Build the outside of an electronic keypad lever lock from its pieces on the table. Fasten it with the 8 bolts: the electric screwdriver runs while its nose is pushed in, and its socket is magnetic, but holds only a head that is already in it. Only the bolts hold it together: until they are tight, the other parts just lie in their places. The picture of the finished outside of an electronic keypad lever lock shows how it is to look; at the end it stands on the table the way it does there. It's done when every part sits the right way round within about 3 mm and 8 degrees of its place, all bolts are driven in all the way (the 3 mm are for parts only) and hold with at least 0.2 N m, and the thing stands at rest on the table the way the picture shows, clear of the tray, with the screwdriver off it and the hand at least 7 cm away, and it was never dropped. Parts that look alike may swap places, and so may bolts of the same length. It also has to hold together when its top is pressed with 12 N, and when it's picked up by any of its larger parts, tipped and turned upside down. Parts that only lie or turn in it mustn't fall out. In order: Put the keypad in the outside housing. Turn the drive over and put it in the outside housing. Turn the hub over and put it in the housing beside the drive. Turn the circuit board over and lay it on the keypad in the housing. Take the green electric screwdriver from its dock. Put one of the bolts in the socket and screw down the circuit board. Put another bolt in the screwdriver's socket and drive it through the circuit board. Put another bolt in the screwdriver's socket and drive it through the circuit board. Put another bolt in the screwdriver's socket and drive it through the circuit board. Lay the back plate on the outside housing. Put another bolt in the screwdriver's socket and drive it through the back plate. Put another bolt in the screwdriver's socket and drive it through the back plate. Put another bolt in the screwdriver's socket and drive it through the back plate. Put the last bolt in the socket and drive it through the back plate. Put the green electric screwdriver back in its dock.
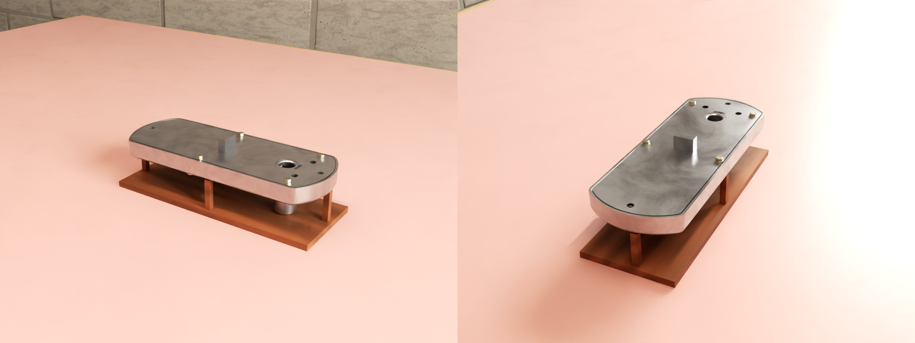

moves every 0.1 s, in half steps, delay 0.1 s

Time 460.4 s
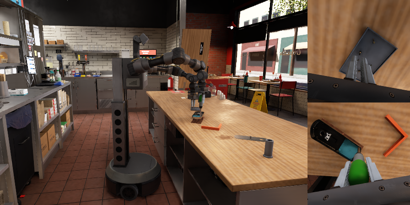C512 R597584677499600500546500411035e546491651 L604620807501600500598499517010e560527841

R501502503
hold
R500502500
hold
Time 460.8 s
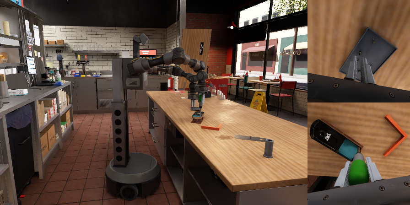C512 R597584677500600499546500411035e546491651 L604620807501600500598499517010e560527841

hold
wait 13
R502500501
R499498502
R499496502501500498500
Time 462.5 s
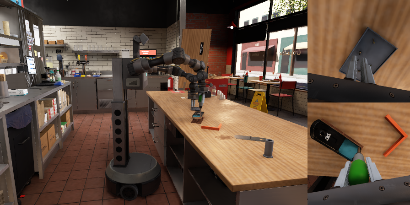C512 R597584677500600499546500411035e546491651 L604620807501600500598500517010e560527841

hold
R502498501
R503500499
R504502500
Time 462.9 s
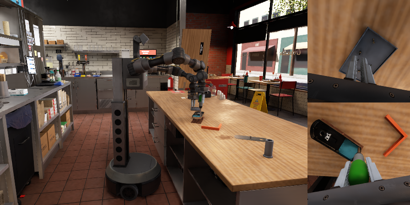C512 R597584677500600499546500411035e546491651 L604620807500600500598500517010e560527841

R506502501
R504502502
R500500504501500498500
R499502502
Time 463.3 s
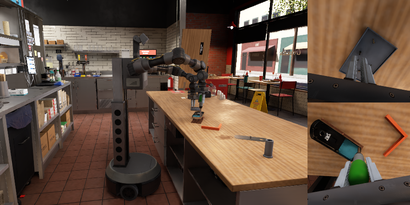C512 R598584677499600499546500411035e547491652 L604620807501600500598499517010e560527841

R498502499
R500502496
hold
R504500497
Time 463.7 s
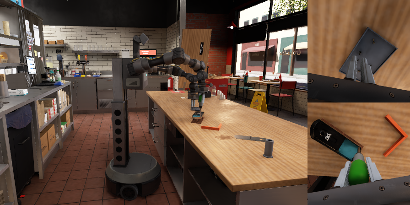C512 R597584677500600500546500411035e546491651 L604620807501600500598499517010e560527841

R504500502
hold
R499500502
hold
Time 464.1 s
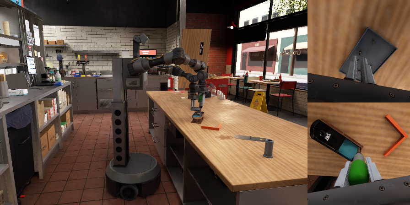C512 R598584677499600499546500411035e546491652 L604620807501600500598500517010e560527841

hold
hold
hold
hold
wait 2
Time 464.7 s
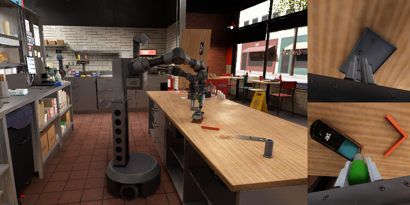C512 R597584677500600500546500411035e546491651 L604620807501600500598500517010e560527841

hold
hold
hold
hold
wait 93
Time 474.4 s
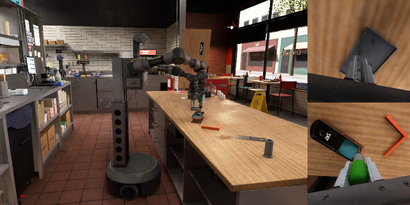C512 R597584677500600500546500411035e546491651 L604620807501600500598500517010e560527841

hold
hold
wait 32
R502500501
hold
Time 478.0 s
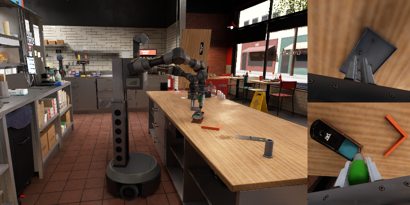C512 R597584677500600500546500411035e546491651 L604620807501600500598500517010e560527841

R504500502
hold
R504500502
R504502502
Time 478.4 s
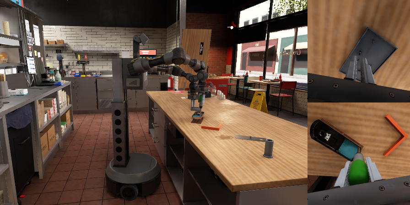C512 R598584677499600499546500411035e547491652 L604620807501600500598500517010e560527841

R506502501
hold
R506502501
R507502504
